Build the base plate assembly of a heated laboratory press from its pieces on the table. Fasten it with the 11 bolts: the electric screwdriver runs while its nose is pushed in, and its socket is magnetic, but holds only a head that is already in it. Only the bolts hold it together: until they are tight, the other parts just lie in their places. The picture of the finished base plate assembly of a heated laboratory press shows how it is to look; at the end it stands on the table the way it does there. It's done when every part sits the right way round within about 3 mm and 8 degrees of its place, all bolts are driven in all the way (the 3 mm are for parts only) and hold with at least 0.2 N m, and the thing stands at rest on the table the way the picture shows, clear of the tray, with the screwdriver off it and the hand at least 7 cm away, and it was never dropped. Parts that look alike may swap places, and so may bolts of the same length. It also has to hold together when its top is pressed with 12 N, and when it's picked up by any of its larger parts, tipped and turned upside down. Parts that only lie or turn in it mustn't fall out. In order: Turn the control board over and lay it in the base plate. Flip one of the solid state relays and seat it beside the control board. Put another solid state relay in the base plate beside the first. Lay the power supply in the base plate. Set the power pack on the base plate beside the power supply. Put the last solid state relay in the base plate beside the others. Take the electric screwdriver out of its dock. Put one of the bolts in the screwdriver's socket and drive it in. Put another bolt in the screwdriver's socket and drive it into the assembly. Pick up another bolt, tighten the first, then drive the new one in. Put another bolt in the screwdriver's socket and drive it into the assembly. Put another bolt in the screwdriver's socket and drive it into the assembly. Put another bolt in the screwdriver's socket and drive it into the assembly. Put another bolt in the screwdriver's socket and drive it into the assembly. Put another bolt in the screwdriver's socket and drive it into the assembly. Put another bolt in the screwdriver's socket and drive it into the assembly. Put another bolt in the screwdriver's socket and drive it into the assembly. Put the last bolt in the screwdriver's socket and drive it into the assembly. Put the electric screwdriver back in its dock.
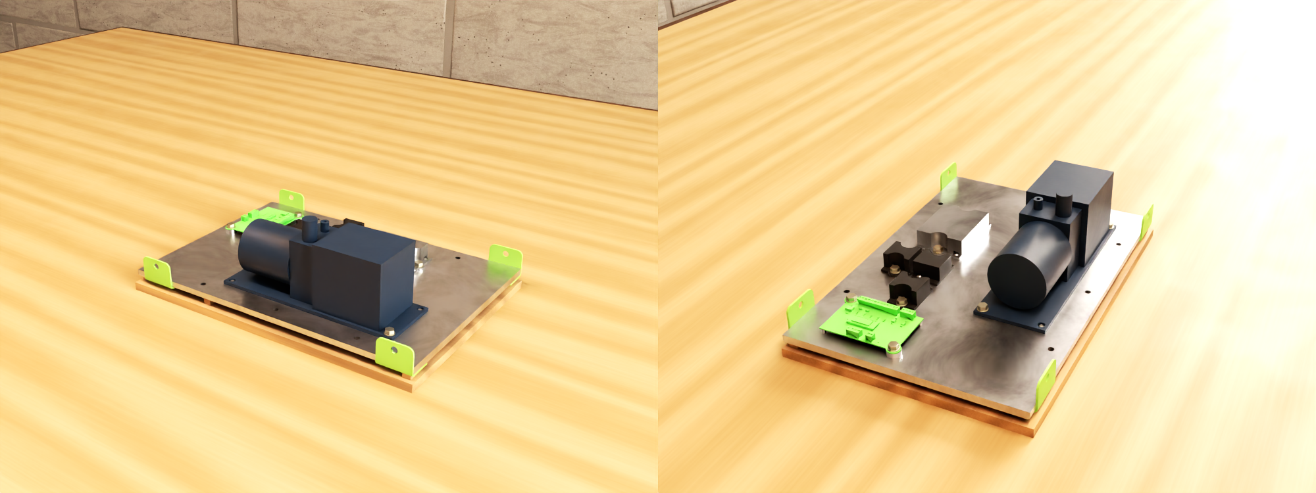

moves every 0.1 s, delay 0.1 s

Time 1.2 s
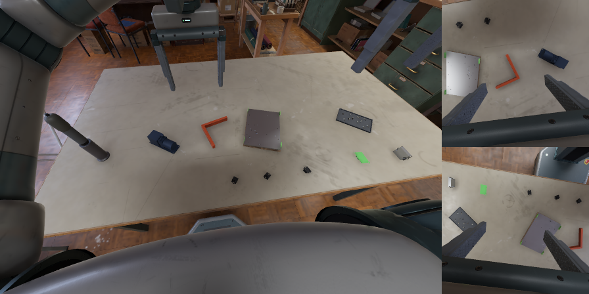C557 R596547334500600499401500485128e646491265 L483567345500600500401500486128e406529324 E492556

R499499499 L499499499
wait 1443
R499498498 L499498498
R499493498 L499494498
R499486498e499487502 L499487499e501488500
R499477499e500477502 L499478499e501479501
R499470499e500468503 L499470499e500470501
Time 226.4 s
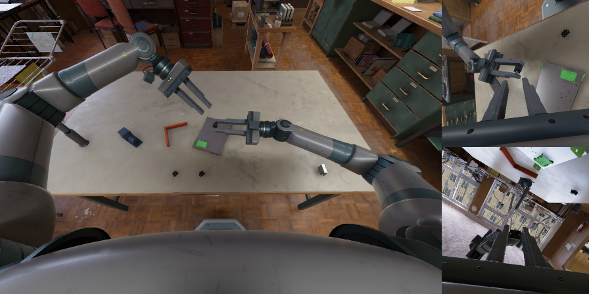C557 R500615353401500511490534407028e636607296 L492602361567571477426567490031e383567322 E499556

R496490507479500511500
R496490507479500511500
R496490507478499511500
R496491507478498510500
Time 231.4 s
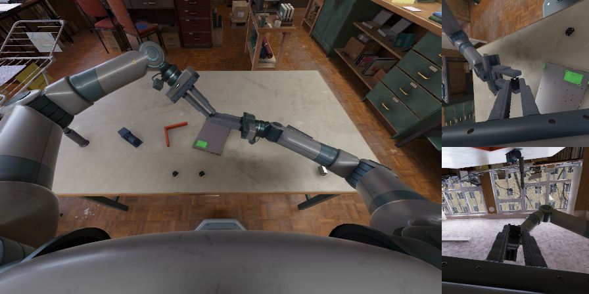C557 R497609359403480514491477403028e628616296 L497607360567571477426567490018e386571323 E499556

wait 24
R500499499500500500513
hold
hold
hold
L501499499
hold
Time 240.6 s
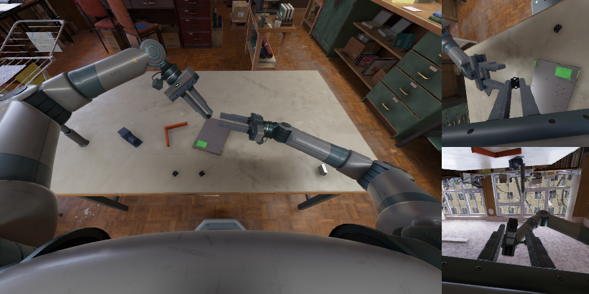C556 R506611358402486514489483402045e635611293 L493611362559578479420560497018e386567324 E499556

R522509492518501484500 L490539507511507518500
R521510492518500483500 L490538506511507518500
R521509492518499483500 L490538506511508519500
R521509492518499483500 L491538506510508519500
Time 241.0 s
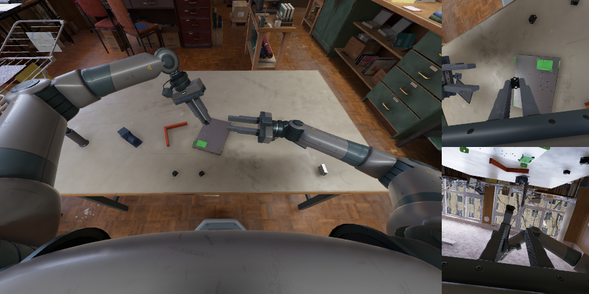C557 R513614355401501514486506401042e644602291 L490624364540591486410541510018e392565328 E499556

R521508492518498483500 L491538506509508519500
R521508493517497483505 L490540506509508518500
R520507494517496483500 L490541507508508518500
R520508494517496483497 L490540505507507516500
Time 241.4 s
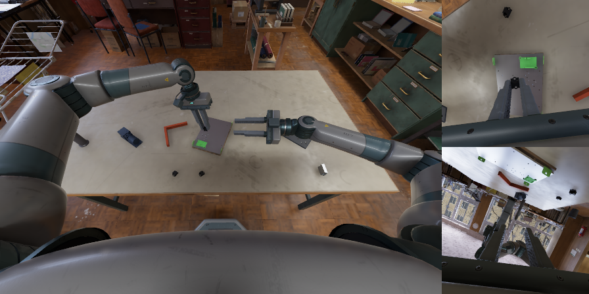C557 R520618353403517514491529405047e650591290 L487637367518598493405519523018e400566332 E499556

R520508493517495483500 L493537504505506513500
R521509493517494483500 L495530501504504508500
R521508492517493483500 L497523500502502505500
R521508492516493483500 L498514498
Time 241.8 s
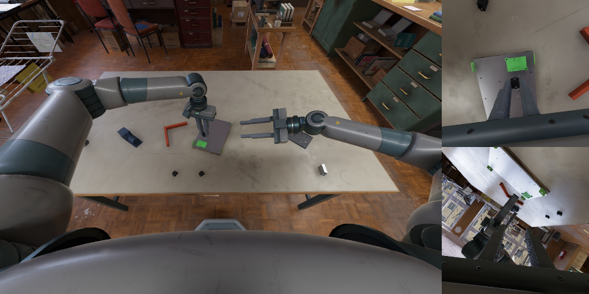C557 R528621351407533514503548412044e655580289 L485651368502600498405502531018e407569335 E499556

R522508492516492483500
R523508493515491483504 L499501499501500500500
R523507493515490483500
R522507493514490484497
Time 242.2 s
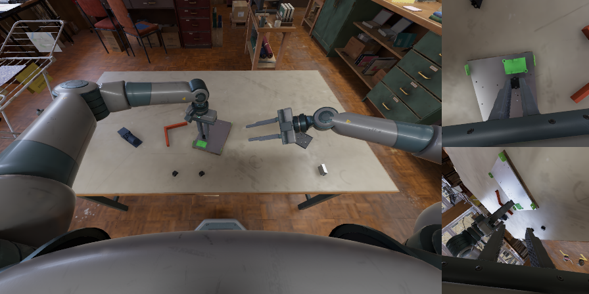C557 R535624348413548514521561424048e658572288 L484654368500600499405500531018e408571335 E499556

R521507492514489483500
R521508492514489483500
R521508492514488483500
R522509493513488484500
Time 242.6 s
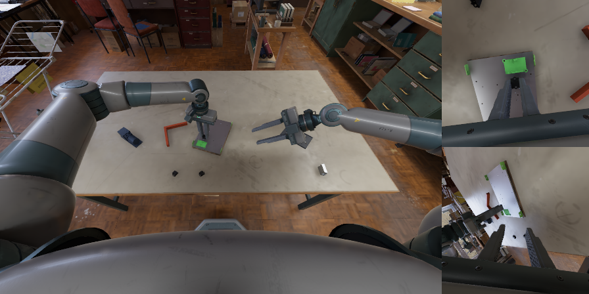C557 R543626346422561513542567439045e660566286 L484654368500600500405500531018e408570335 E499556

R523508493512487484500
R523507493512486484505
R523507493511485483500
R522507492510485483497
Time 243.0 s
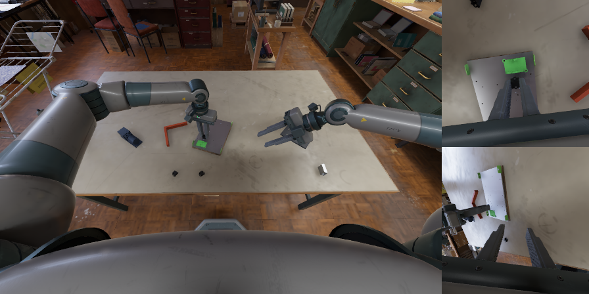C556 R551630344433573512562565457050e661563285 L484654368500600500405500531018e408570335 E499556

R522507492510485483500
R523507491509485484500
R524507492509484484500
R524506492508483484500
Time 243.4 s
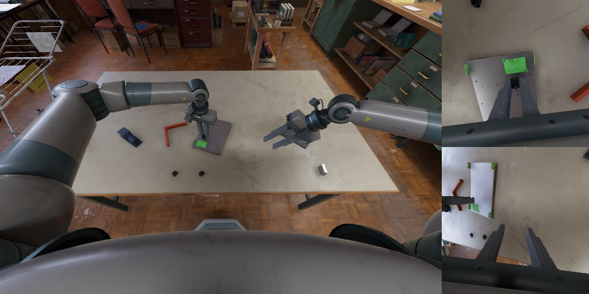C557 R559632342446583511580555477047e662561284 L484654368500600500405500531018e408570335 E499556

R524506492507483484500
R524506492507483484504
R524506492506483484500
R523506492505482484497
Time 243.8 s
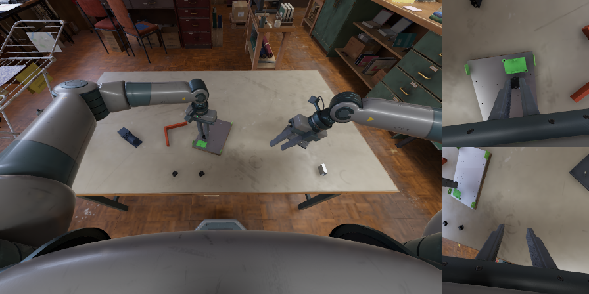C556 R567635340460591510591541499051e662559284 L484654368500600500405500531018e408570335 E499556

R523505493504482484500
R523505493504481484500e496494509
R523504492503481484500 Le502498501
R524505492502481484500
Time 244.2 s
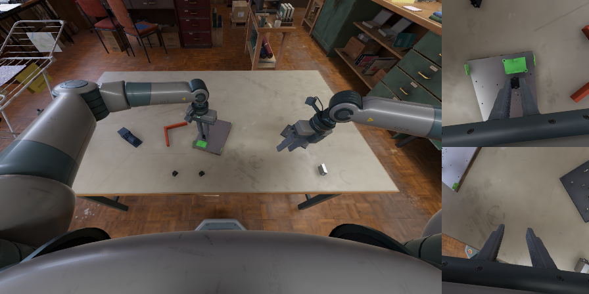C557 R565634333475596508595523521048e651555281 L474652363500600500405500531018e397568330 E499556

R524504491501481485500
R524505492501481485505
R523505492500481485500
R523505492499481484497
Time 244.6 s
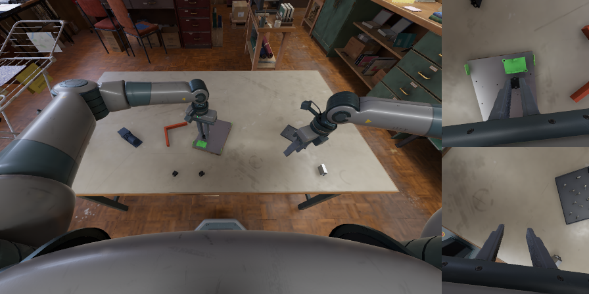C556 R584639335490599507591506542053e661556287 L484654368500600500405500531018e408570335 E499556

R523505493498481484500
R524504493497481485500
R524504492497481485500
R524503492496481485500
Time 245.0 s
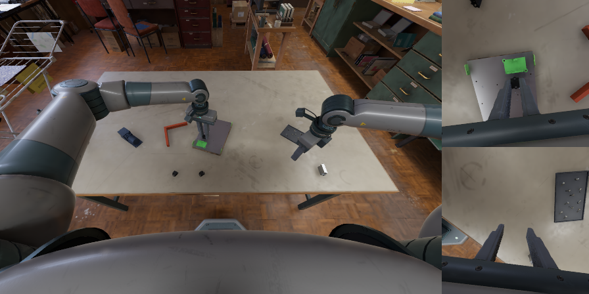C556 R592641333507600505579492561050e659556290 L484655368500600500405500531018e408570335 E499556

R523503491496481485500
R523503492495482485504
R522503492494482485500
R523504493493482485500
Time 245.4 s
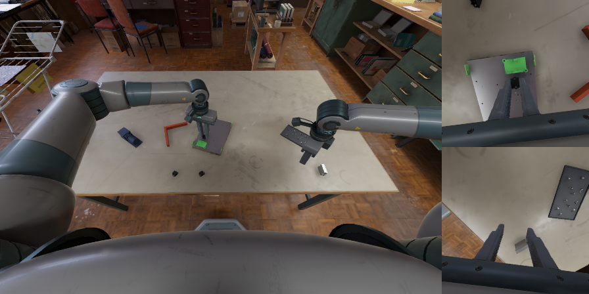C556 R600643330523597504561483578050e658556292 L484654368500600500405500531018e408570335 E499556

R523504493492482486497
R524504492491482486500
R524503492491483486500
R523503492490483486500e492500513
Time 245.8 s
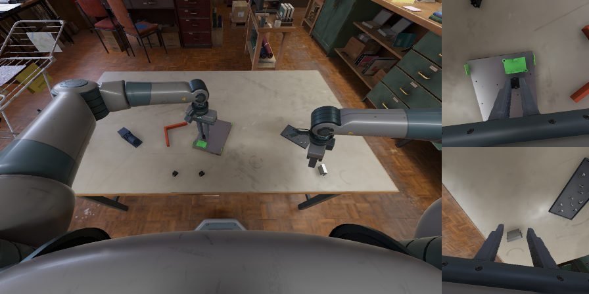C557 R608645328538593502540482590051e657557294 L484655368500600500405500531018e408570335 E499556

R523504493489483485500 Le501501500
R523507493489484486500e490503514
R522511492488484486505
R520520491489487488500
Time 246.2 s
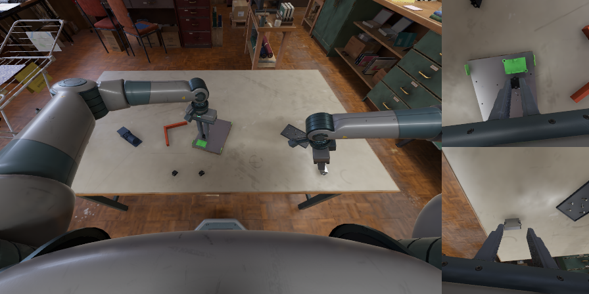C557 R616645326552585500518489598051e654555298 L484653369500600500405500531018e408569335 E499556

R516525494490488490500
R511525496494492493497
R506523498497496496500
R502515498499498498500
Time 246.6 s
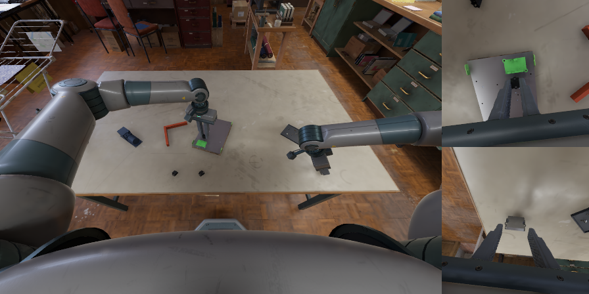C556 R622653324563578499503499600056e651561302 L484653368500600500405500531018e408569335 E499556

hold
hold
R499499499
hold
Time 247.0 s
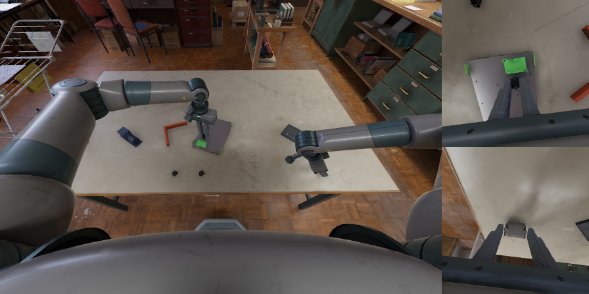C557 R623657324564577499502500600053e650563303 L484653368500600500405500531018e408569335 E499556

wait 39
L499501499
L499504500
L499507500
L499508499499500499500
L499506499
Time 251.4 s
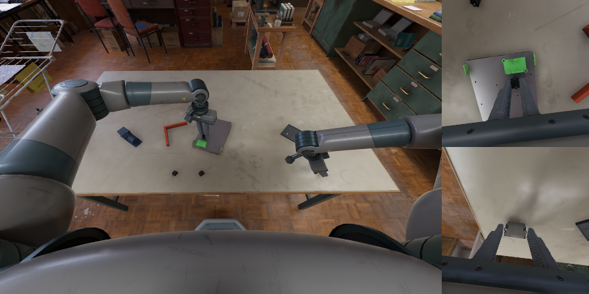C556 R623657324564577499502500600053e650563303 L484655369500600500405500531018e408570335 E499556

L499504499
L499502499
hold
L500501499
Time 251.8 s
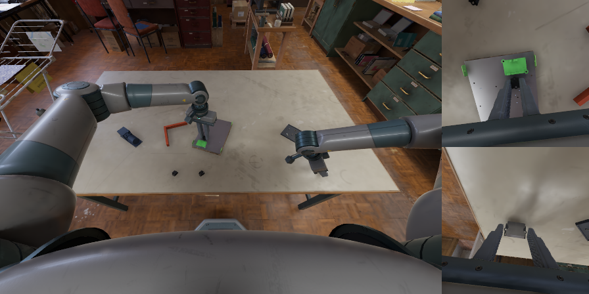C557 R623657324564577499502500600053e650563303 L484657368501600499405501531018e408571335 E499556

hold
L500501499
L499501499
L499501498
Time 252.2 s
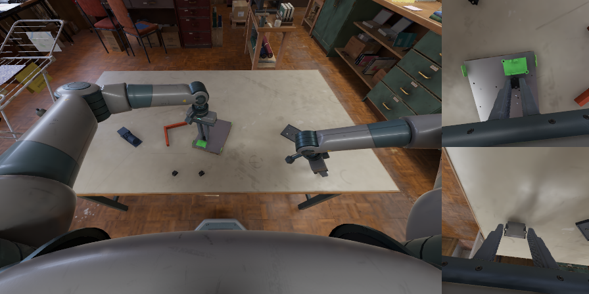C557 R623657324564577499502500600053e650563303 L485657368500600499405501531018e408572335 E499556

L499501498
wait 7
L499501498500500500500
hold
hold
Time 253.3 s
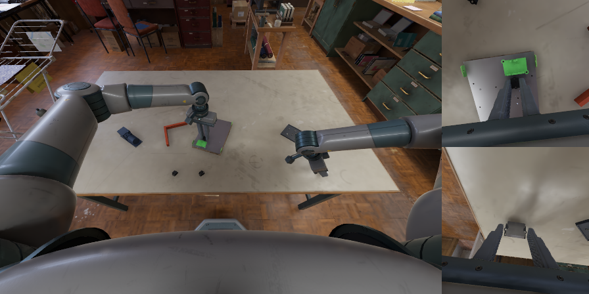C556 R623657324564577499502500600053e650563303 L484658368500600499405500531018e408572335 E499556

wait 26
L499501498500500500506
hold
hold
hold
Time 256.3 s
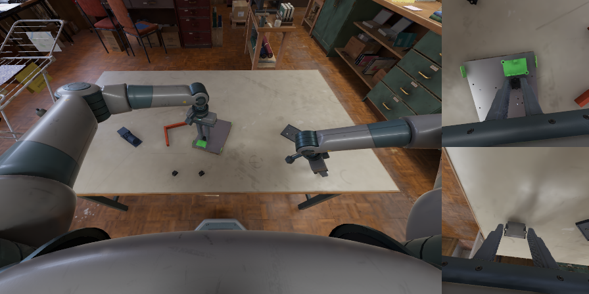C557 R623657324564577499502500600053e650563303 L484658368500600499405500531024e408572335 E499556

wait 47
L499497499
L499490498
L497481496500501500504
L490474486500503500500
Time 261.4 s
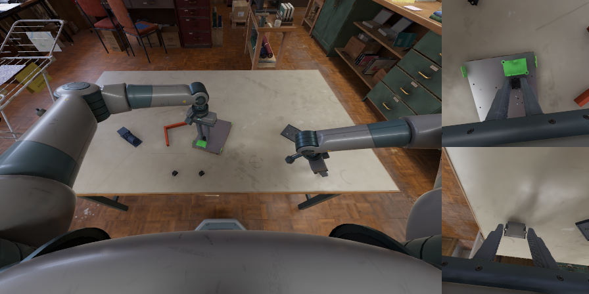C557 R623657324564577499502500600053e650563303 L484657368500600499405500531024e408572335 E499556

L483472475500505500500
L474479461500507500500
L467488451500508500500
L462494445500509500500
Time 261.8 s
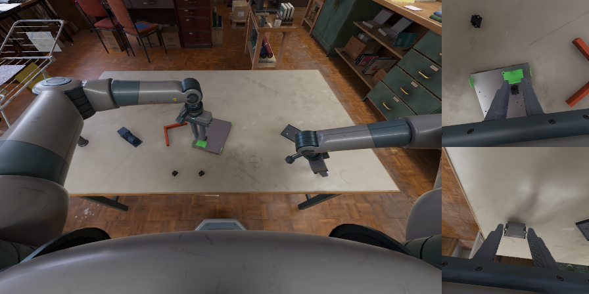C557 R623657324564577499502500600053e650563303 L479649359500600500407500537028e401567333 E499556

L461497443500510500500
L461498442499510500500
L461500442499511500503
L462501443499510500500
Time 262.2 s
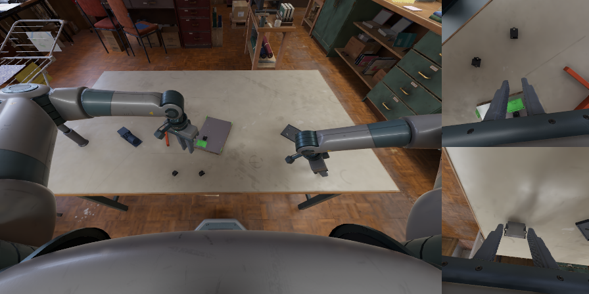C557 R613654319564577499501500600053e640561298 L455645336500600501412500547031e375563319 E499556

L464504446500510500500
L470512454499508500500
L477520465499506500500e480509479
L486523480
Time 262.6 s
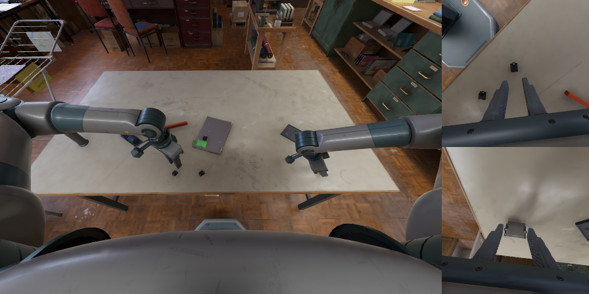C557 R613654319564577499501500600053e640561299 L444647319500600501417500556031e362564308 E499556

L493521490
L497513496500501500500
hold
hold
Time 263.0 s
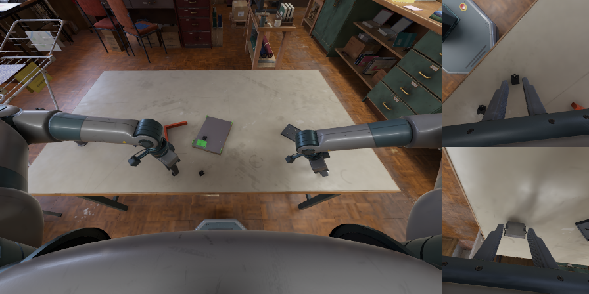C557 R613654320564577499501500600053e640560298 L441653315500600500418500558031e359567304 E499556

hold
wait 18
L500501499
L500505499
L500510499
